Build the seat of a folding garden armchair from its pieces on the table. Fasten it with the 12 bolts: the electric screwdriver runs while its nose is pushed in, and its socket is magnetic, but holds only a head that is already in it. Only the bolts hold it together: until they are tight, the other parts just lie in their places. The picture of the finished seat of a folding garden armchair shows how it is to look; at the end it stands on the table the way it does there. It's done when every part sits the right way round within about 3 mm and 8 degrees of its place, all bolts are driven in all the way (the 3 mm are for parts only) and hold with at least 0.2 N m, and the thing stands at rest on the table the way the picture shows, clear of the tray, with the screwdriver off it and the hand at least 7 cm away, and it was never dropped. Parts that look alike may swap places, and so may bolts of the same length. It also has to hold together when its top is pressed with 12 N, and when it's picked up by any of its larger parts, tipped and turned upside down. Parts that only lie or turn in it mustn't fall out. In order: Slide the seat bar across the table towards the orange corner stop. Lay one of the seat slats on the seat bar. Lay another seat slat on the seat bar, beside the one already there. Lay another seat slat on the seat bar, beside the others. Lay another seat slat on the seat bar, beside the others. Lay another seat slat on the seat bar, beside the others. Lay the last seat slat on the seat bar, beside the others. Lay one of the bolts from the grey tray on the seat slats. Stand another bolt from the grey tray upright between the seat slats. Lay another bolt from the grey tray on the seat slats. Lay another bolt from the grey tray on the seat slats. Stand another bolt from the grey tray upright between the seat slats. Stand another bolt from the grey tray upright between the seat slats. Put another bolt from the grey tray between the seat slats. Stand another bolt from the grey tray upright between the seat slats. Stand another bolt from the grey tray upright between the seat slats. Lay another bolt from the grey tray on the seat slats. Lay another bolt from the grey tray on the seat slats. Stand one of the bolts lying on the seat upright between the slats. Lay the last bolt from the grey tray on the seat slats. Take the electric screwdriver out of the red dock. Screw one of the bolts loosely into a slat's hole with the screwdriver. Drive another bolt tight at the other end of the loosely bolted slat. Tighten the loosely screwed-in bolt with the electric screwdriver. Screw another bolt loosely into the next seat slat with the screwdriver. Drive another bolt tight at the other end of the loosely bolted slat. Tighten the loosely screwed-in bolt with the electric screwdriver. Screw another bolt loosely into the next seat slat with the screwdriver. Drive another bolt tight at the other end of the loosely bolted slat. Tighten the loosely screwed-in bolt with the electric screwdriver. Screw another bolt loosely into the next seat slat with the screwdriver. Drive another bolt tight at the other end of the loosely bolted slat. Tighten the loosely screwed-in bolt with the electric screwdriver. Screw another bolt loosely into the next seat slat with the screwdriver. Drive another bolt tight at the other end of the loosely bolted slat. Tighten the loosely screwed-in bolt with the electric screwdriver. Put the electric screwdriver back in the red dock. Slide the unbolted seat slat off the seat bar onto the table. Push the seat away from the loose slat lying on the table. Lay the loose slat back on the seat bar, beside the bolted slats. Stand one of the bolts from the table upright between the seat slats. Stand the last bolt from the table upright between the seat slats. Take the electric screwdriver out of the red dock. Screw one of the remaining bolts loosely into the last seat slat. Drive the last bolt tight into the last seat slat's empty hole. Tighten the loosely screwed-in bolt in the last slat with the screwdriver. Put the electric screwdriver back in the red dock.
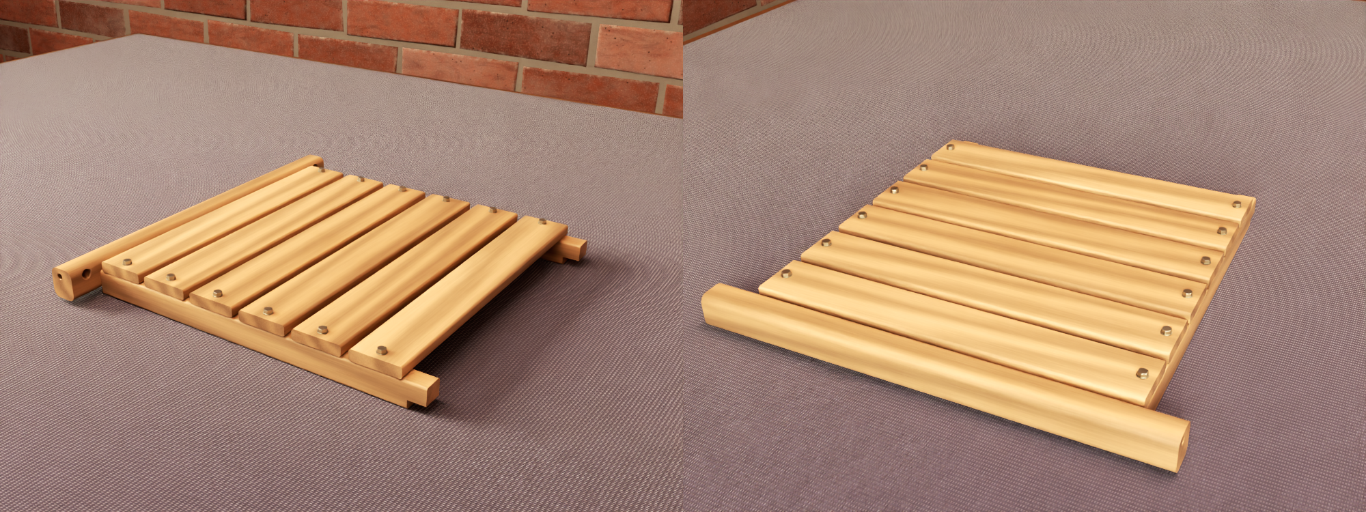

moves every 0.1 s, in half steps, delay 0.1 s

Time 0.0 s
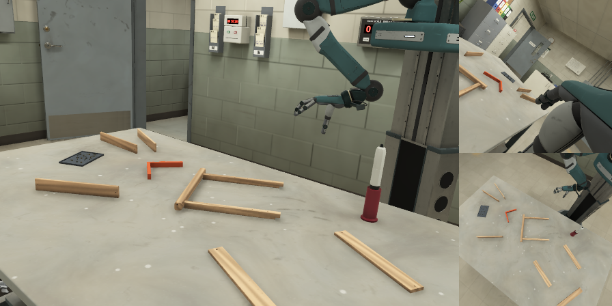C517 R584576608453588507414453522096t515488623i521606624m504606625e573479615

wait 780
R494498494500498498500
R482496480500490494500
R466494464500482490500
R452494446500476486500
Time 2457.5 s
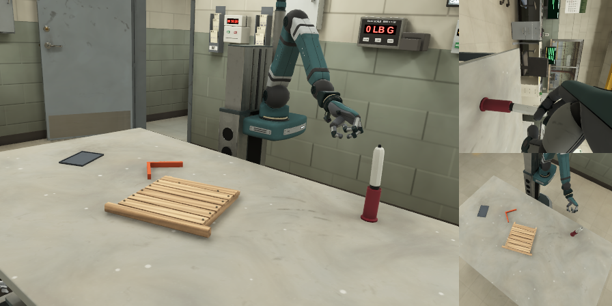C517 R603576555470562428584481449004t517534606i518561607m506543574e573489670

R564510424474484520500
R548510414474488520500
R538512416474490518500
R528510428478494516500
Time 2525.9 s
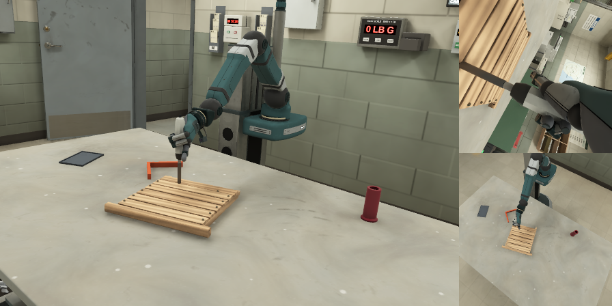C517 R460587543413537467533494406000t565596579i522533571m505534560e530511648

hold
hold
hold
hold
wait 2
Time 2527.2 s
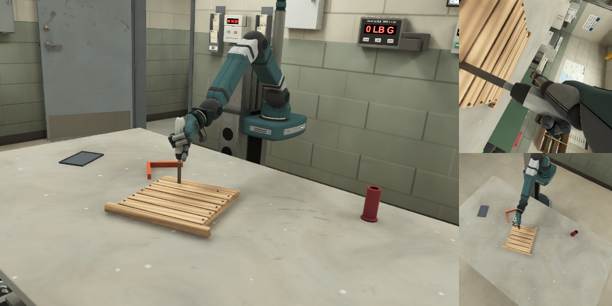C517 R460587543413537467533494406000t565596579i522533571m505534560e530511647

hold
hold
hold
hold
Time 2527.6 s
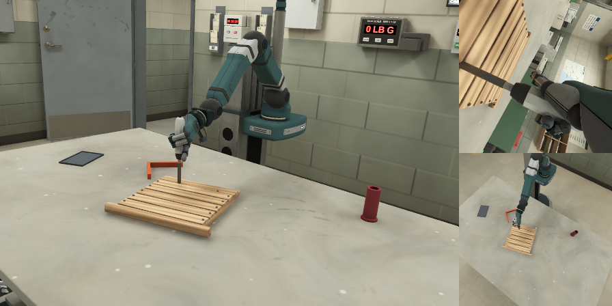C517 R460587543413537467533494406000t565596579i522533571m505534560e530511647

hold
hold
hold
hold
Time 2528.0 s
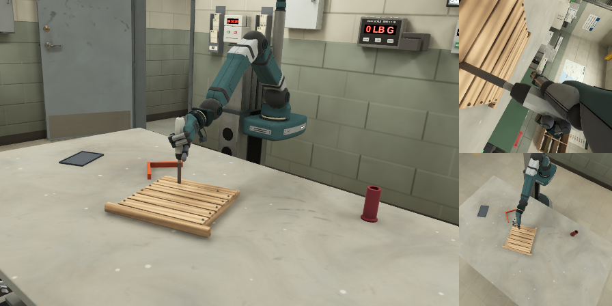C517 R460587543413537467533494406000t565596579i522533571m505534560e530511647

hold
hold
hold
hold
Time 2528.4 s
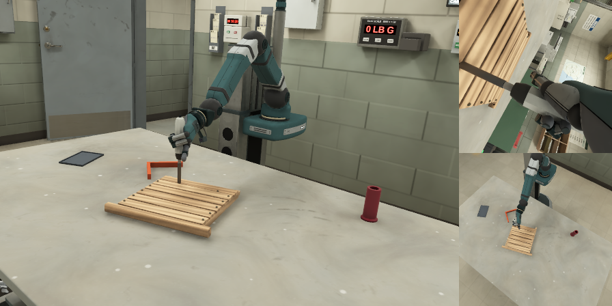C517 R460587543413537467533494406000t565596579i522533571m505534560e530511647

hold
hold
hold
hold
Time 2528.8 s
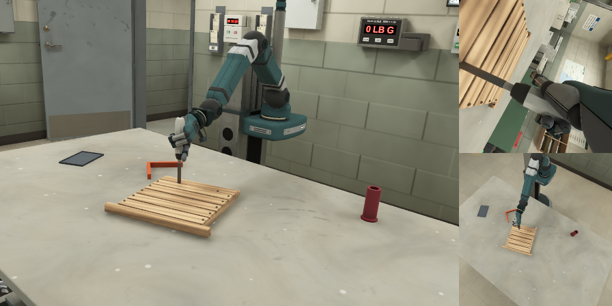C517 R460587543413537467533494406000t565596579i522533571m505534560e530511647

hold
hold
hold
hold
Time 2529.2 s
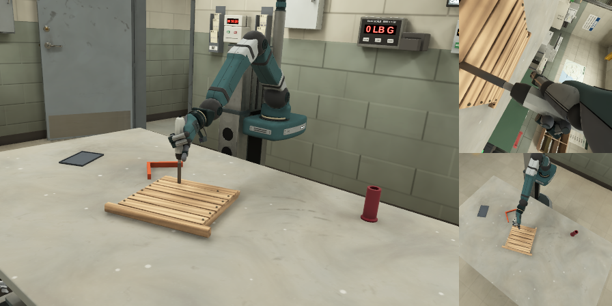C517 R460587543413537467533494406000t565596579i522533571m505534560e530511647

hold
hold
hold
hold
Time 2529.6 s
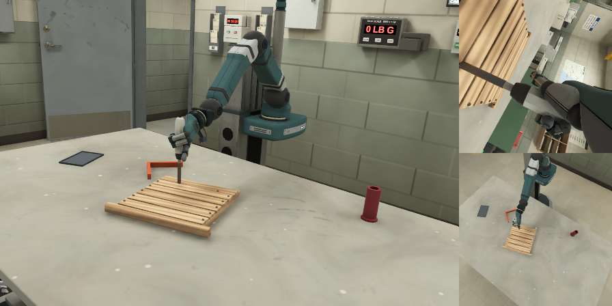C517 R460587543413537467533494406000t565596579i522533571m505534560e530511647

hold
hold
hold
hold
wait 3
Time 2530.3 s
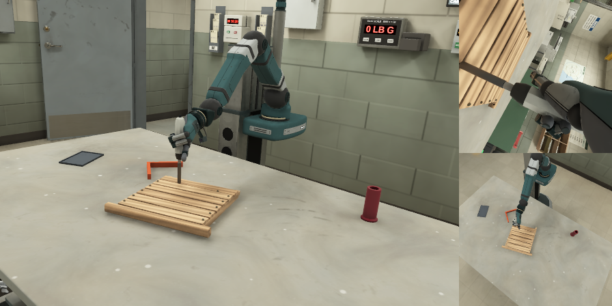C517 R460587543413537467533494406000t565596579i522533571m505534560e530511647

hold
hold
hold
hold
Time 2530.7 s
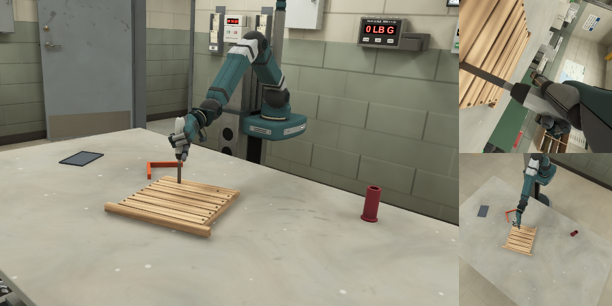C517 R460587543413537467533494406000t565596579i522533571m505534560e530511647

hold
hold
hold
hold
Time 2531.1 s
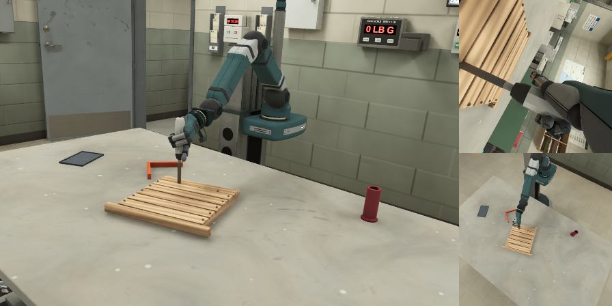C517 R460587543413537467533494406000t565596579i522533571m505534560e530511647

hold
hold
hold
hold
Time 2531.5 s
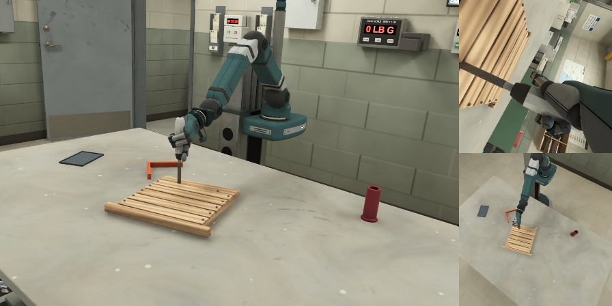C517 R460587543413537467533494406000t565596579i522533571m505534560e530511647

hold
hold
hold
hold
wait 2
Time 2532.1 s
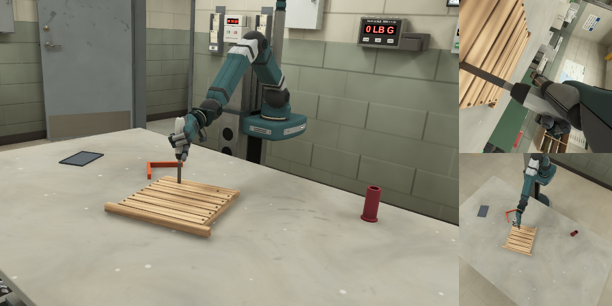C517 R460587543413537467533494406000t565596579i522533571m505534560e530511647

hold
hold
hold
hold
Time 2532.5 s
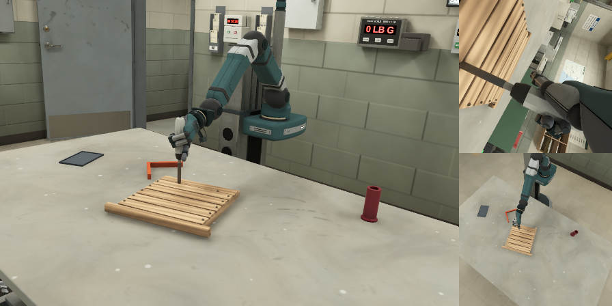C517 R460587543413537467533494406000t565596579i522533571m505534560e530511647

R500496500
R500480498
R498462500
R490454510500502500500
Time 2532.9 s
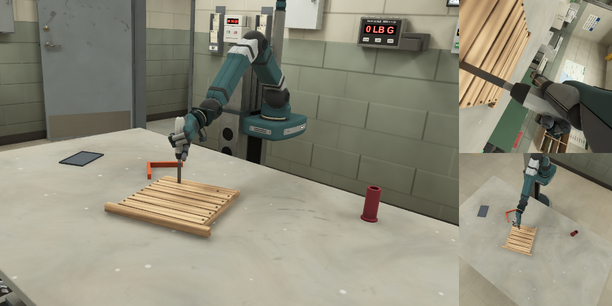C517 R460585543413537467533494406000t565596579i522533571m505534560e530511648

R476460522502504500500
R456476538502508498500
R442490548502512498500
R448504544502510498500
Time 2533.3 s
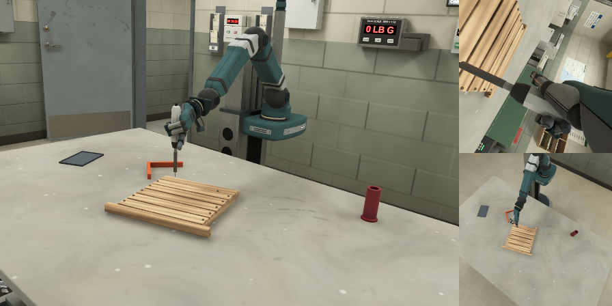C517 R455578548412537471530495405000t565596579i522533571m505534560e530507652

R462512532502508500500
R480514520
R492510510
R500506504
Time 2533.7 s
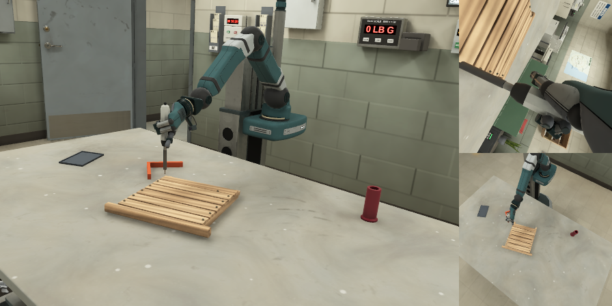C517 R447580555410537476525496403000t565596579i522533571m505534560e527508654

R502504502
R502504500500500498500
R502504500
hold
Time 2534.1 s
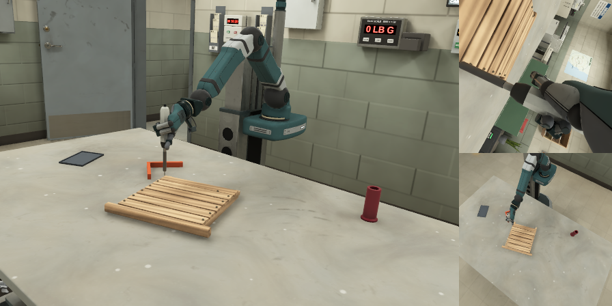C517 R447581555411538476524496403000t565596579i522533571m505534560e527508653

hold
R502498500
hold
hold
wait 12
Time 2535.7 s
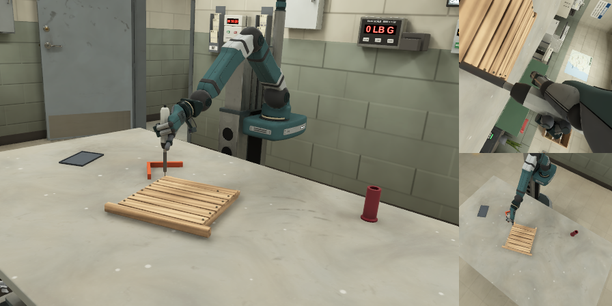C517 R447582555411538476524496403000t565596579i522533571m505534560e527508653

hold
hold
hold
hold
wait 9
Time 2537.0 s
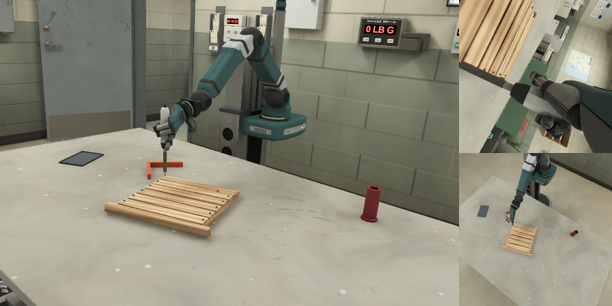C517 R447582555411538476524496403000t565596579i522533571m505534560e527508653

hold
hold
hold
hold
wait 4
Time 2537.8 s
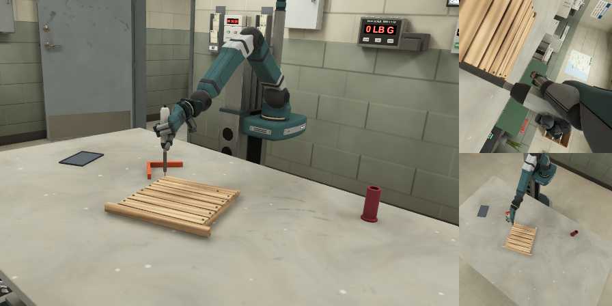C517 R447582555411538476524496403000t565596579i522533571m505534560e527508653

hold
hold
hold
hold
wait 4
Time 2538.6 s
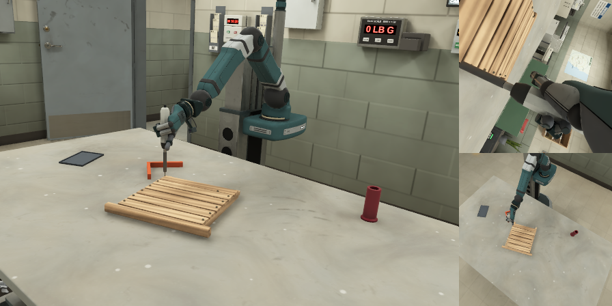C517 R447582555411538476524496403000t565596579i522533571m505534560e527508653

hold
hold
hold
hold
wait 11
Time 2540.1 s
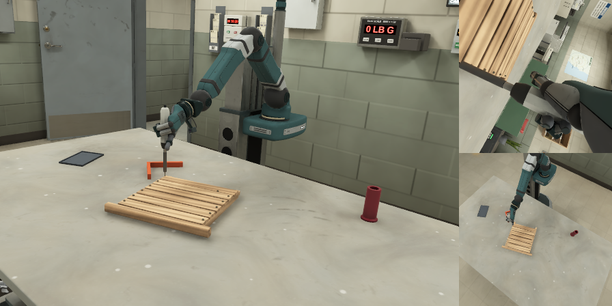C517 R447582555411538476524496403000t565596579i522533571m505534560e527508653

hold
hold
Ri500501492
hold
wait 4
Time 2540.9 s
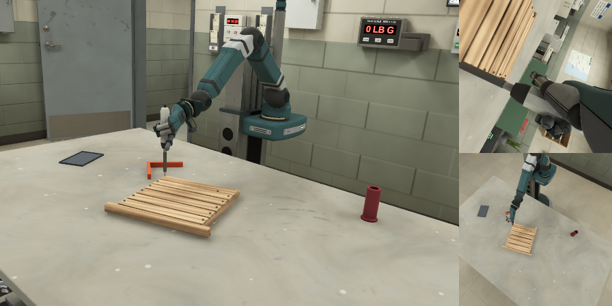C517 R447582555411538476524496403000t565596579i522533571m505534560e527508653

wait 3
R500500500
hold
R500502500
R502502500
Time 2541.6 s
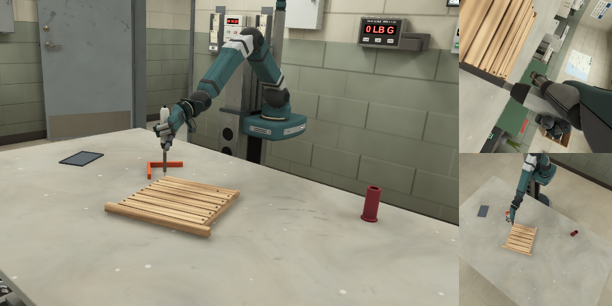C517 R446582555411538476524496403000t565596579i522533571m505534560e527508653

R502502500
hold
R502500500
hold
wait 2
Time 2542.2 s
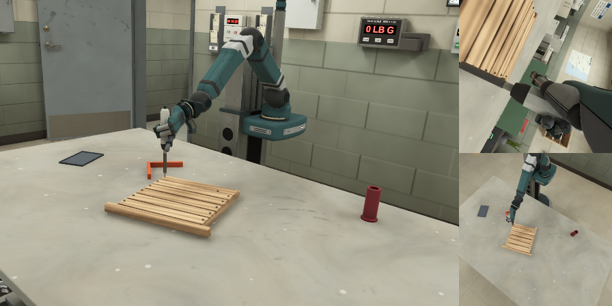C517 R447583555411538476524496403000t565596579i522533571m505534560e527508653

hold
R500498498
hold
R500498498
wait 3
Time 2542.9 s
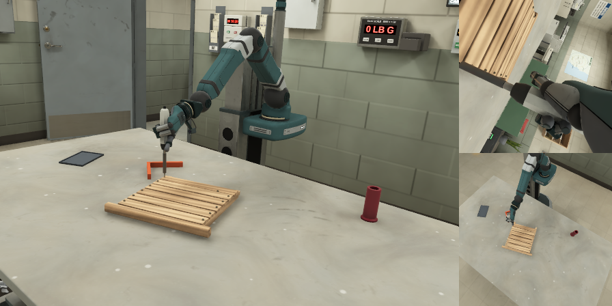C517 R446583555411538476524496403000t565596579i522533571m505534560e527509653

hold
R502498500
hold
hold
R502498498
hold
R502500500
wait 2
R502498500
hold
R502498502
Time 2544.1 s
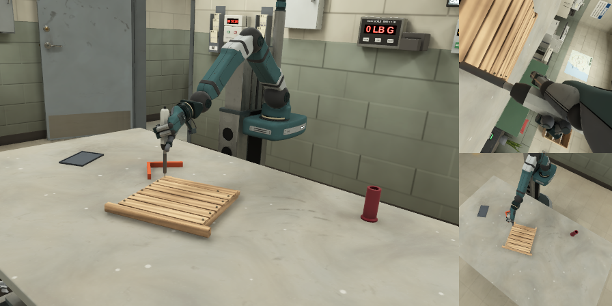C517 R447583554411538476525496403000t565596579i522533571m505534560e527509653

hold
hold
hold
hold
hold
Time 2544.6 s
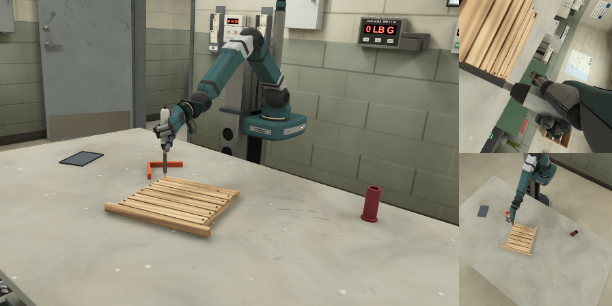C517 R447583555411538476525496403000t565596579i522533571m505534560e527509653

hold
R500500500
hold
R500502502
R502502502
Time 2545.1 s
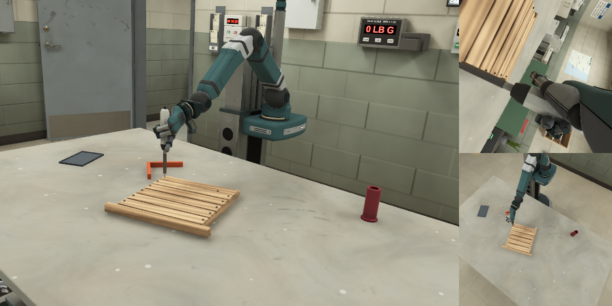C517 R447583555411538476524496403000t565596579i522533571m505534560e527509653

R502504502
R502502500
hold
R502500500
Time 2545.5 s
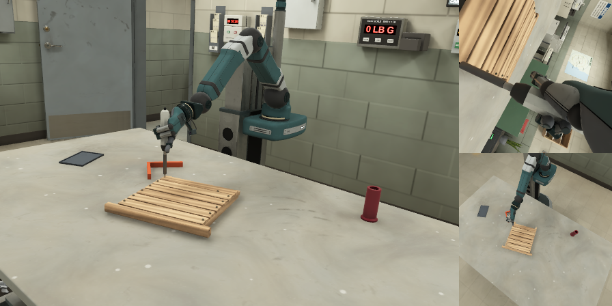C517 R447584555411538476524496403000t565596579i522533571m505534560e527509653

hold
hold
hold
hold
hold
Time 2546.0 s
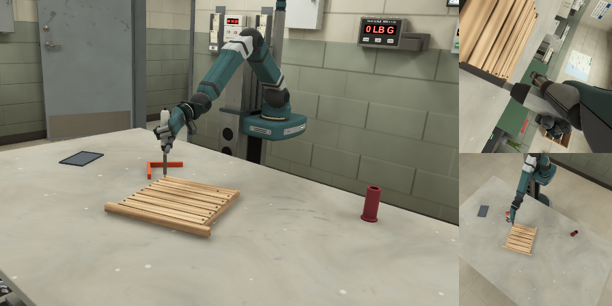C517 R447584555411538476524496403000t565596579i522533571m505534560e527509653

hold
hold
hold
hold
hold
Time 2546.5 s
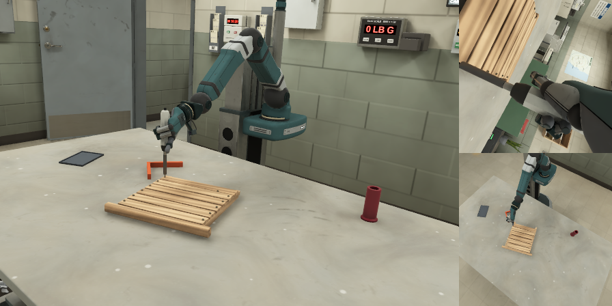C517 R447584555411538476524496403000t565596579i522533571m505534560e527509653

hold
hold
hold
hold
hold
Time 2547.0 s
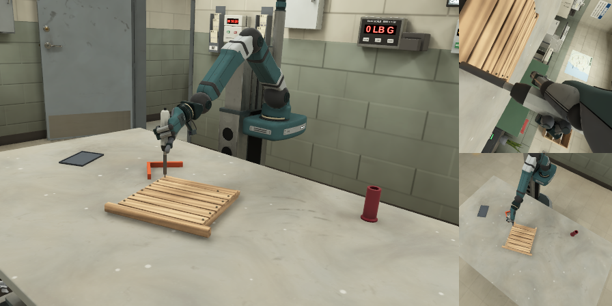C517 R447584555411538476524496403000t565596579i522533571m505534560e527509653

hold
hold
hold
hold
hold
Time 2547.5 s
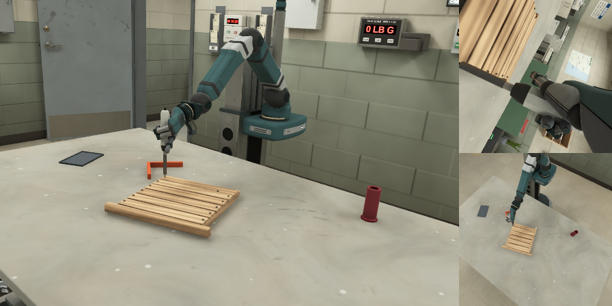C517 R447584555411538476524496403000t565596579i522533571m505534560e527509653

hold
hold
hold
hold
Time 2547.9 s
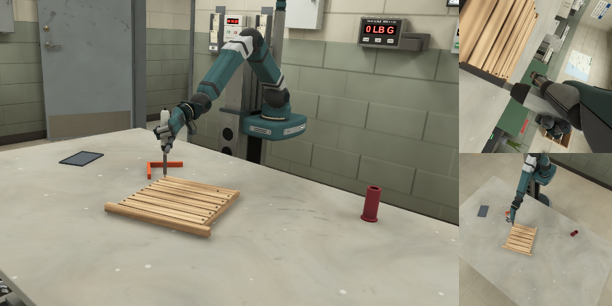C517 R447584555411538476524496403000t565596579i522533571m505534560e527509653

hold
hold
hold
hold
hold
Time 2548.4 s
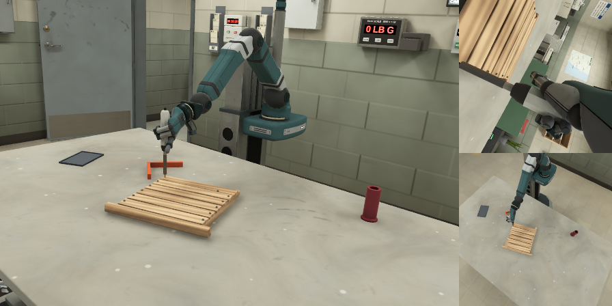C517 R447584555411538476524496403000t565596579i522533571m505534560e527509653

hold
hold
hold
hold
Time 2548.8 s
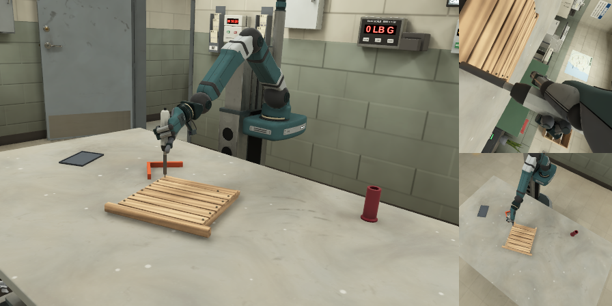C517 R447584555411538476524496403000t565596579i522533571m505534560e527509653

hold
hold
hold
hold
